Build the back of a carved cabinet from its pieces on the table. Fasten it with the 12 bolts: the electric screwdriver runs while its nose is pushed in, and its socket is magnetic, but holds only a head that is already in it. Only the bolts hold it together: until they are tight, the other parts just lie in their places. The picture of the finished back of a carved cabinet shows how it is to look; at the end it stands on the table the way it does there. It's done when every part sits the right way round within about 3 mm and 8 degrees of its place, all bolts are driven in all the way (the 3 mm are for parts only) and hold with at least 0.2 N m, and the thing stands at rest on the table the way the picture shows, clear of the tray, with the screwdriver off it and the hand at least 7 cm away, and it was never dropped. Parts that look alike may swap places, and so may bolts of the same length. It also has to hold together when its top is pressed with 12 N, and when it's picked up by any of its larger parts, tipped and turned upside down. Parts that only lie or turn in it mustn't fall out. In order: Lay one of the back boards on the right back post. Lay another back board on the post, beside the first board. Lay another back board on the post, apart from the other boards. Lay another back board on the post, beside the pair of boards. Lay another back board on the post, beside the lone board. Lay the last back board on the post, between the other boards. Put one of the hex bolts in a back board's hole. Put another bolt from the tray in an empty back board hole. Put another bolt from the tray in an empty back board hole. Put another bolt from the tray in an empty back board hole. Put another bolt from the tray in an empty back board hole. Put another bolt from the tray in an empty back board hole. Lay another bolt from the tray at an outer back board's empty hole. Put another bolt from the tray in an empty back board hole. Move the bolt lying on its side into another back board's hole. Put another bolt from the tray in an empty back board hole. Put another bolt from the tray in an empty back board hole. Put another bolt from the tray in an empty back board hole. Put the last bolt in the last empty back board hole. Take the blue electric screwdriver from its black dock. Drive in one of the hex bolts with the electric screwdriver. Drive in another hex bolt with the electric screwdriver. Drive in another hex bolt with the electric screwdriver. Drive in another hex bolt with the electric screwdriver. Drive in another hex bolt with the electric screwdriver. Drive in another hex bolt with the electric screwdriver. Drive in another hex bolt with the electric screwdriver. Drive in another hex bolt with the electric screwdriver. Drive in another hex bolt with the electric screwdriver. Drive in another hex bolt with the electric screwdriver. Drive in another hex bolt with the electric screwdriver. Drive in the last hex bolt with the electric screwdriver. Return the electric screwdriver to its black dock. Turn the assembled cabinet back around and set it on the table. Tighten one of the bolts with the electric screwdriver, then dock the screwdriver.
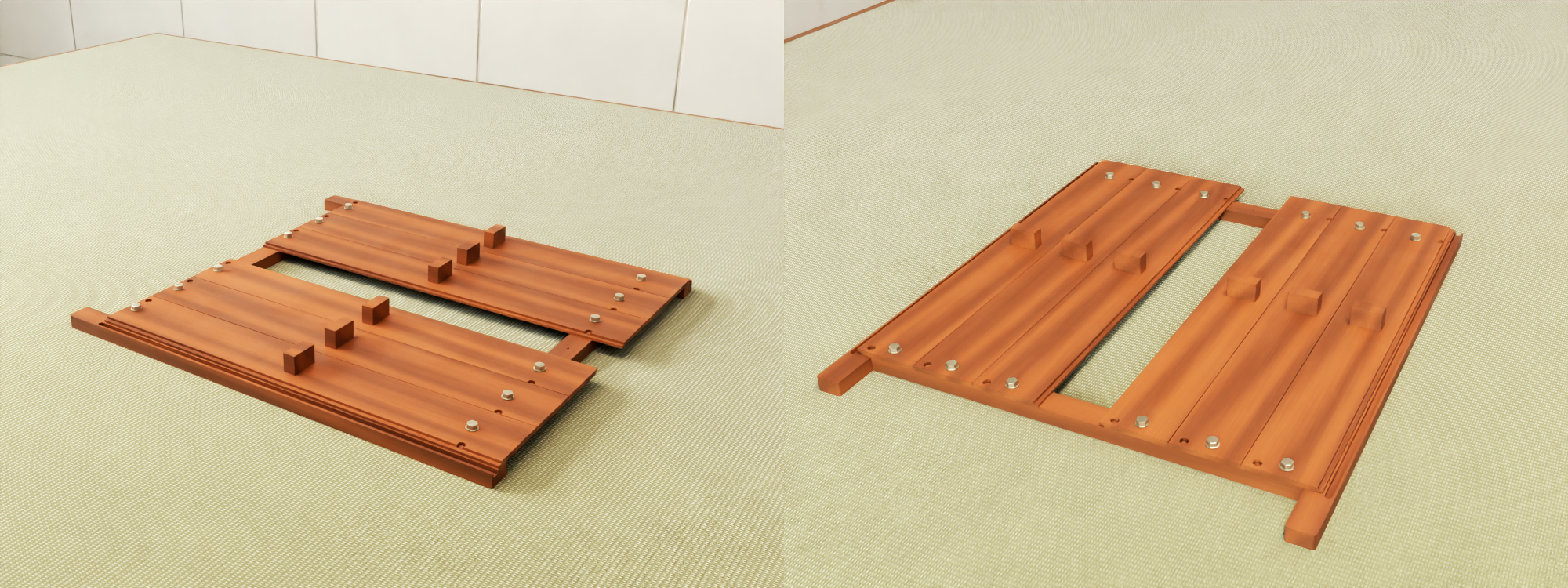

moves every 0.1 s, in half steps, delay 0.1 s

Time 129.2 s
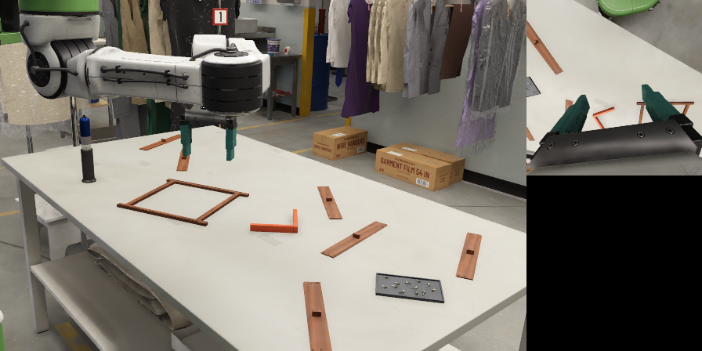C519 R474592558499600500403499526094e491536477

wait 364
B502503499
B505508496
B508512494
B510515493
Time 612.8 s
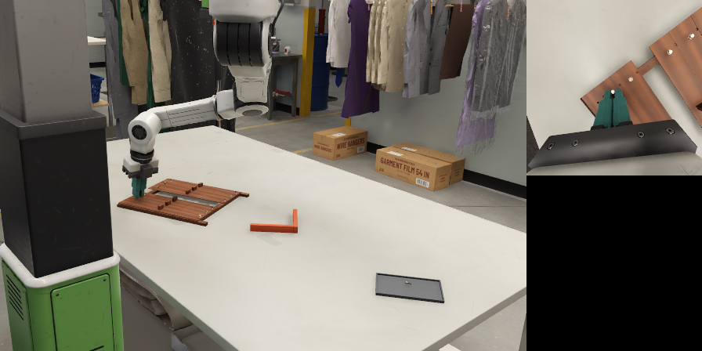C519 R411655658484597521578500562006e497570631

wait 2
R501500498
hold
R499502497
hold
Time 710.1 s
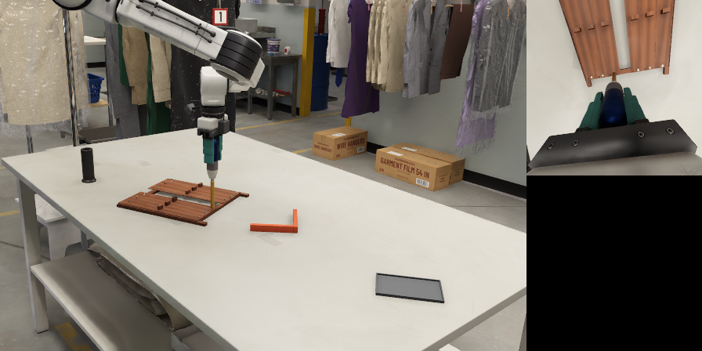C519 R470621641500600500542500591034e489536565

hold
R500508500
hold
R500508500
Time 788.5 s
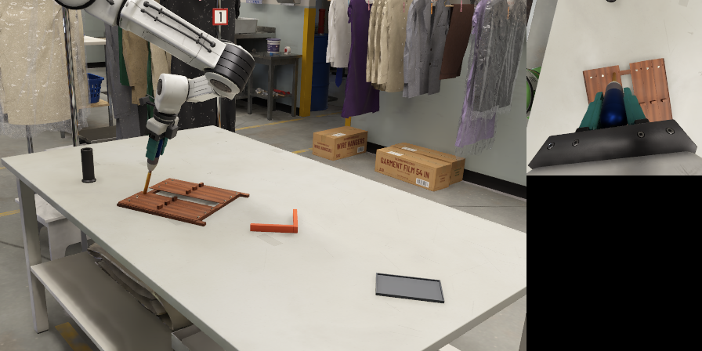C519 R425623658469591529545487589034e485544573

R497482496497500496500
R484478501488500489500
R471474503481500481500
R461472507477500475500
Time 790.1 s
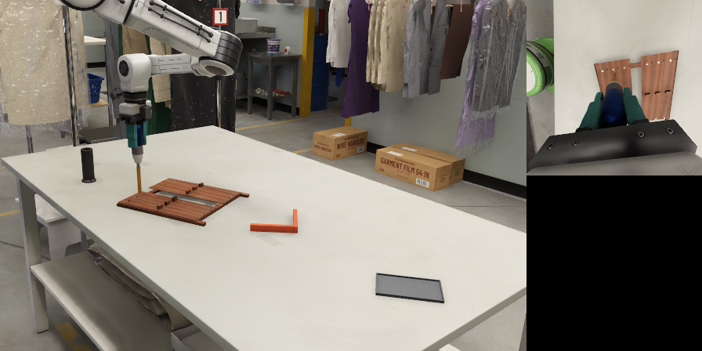C519 R412616659500600500542500591034e477540612

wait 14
R497498501
R494500503
R491502504
R491504504
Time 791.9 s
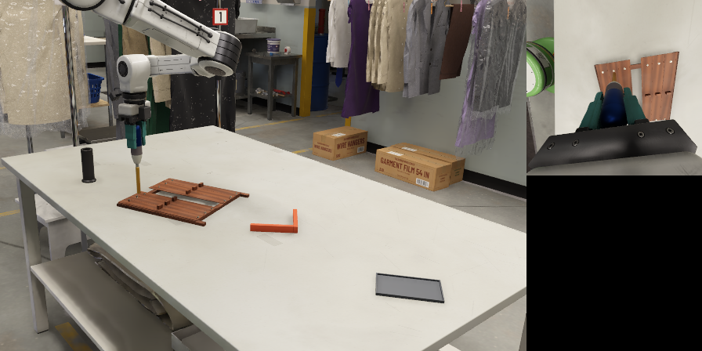C519 R410616660500600500542500591034e476540613

R494504503
R496504500
R496506498
R498506499
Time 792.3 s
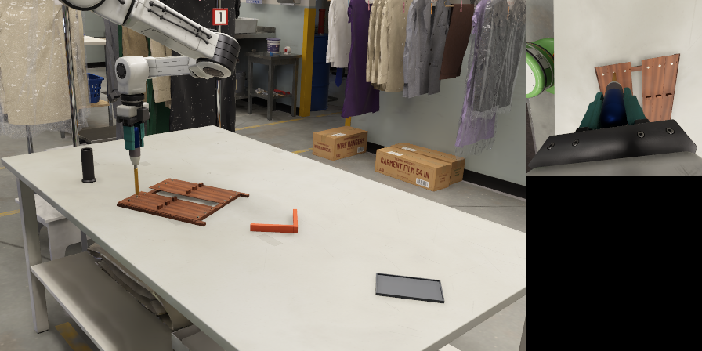C519 R409618660500600500542500591034e476541614

R500506500
R500504500
R501506498
R500508500
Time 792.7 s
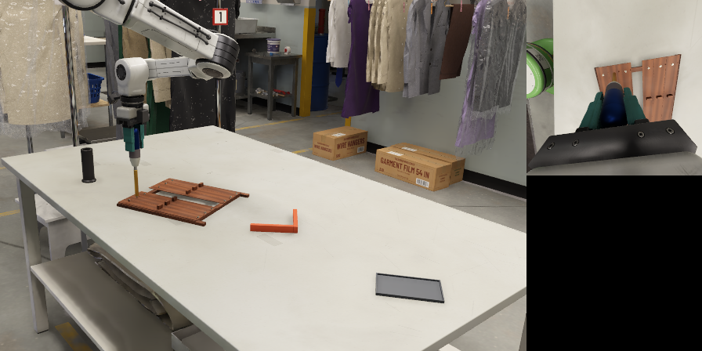C519 R409619660500600500542500591034e475541614

hold
hold
hold
hold
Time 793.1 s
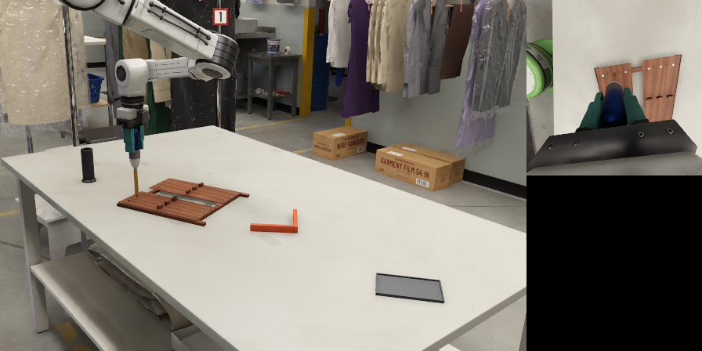C519 R409619661500600500542500591034e475542614

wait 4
R501504498
R501506498
R501508498
R501510498
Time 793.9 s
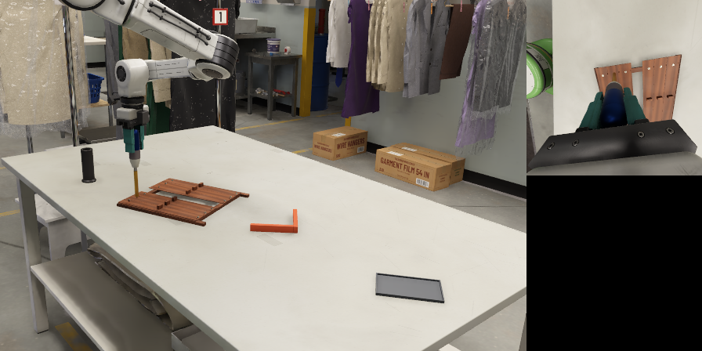C519 R409619661500600500542500591034e475542614

R501510498
hold
R501508498
hold
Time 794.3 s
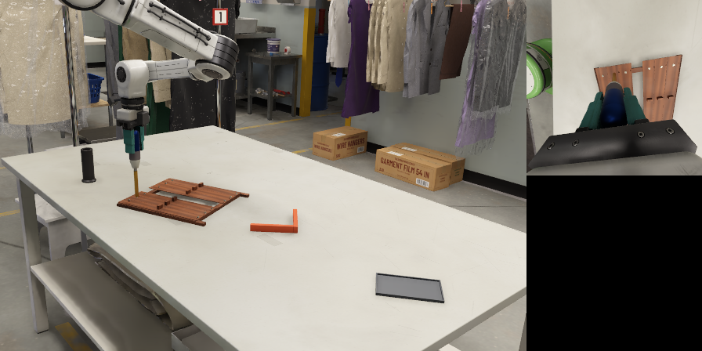C519 R409620661500600500542500591034e475542614

hold
R501508498
hold
R501508498
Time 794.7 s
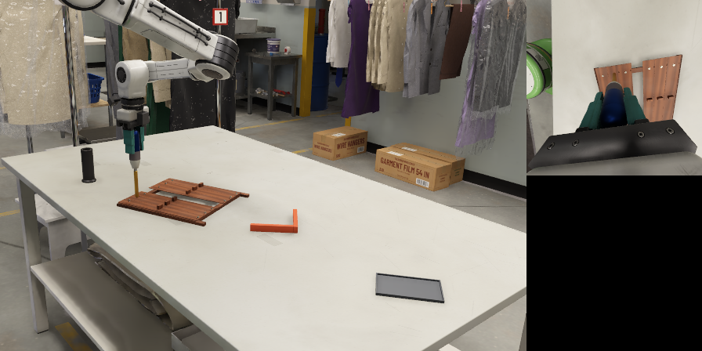C519 R409620660500600501542500591034e475542613

hold
R501508498
hold
R501508498
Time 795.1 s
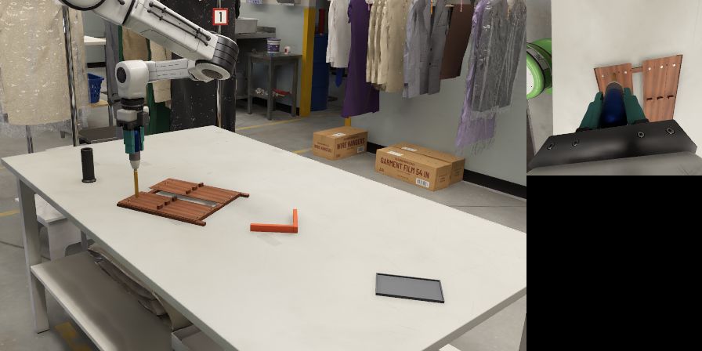C519 R409620660500600501542500591034e475542613

hold
R501508498
R500510500
hold
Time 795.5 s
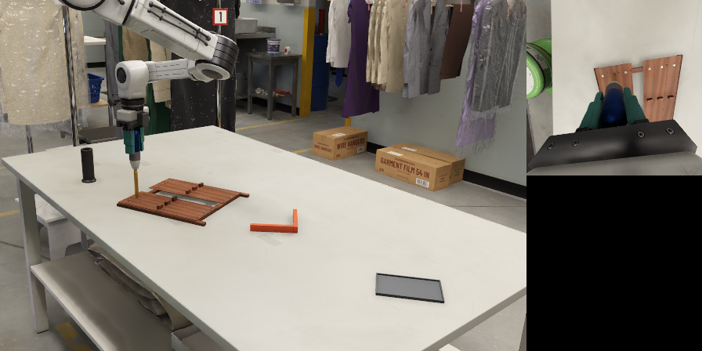C519 R409621661500600500542500591034e475542614

hold
hold
hold
hold
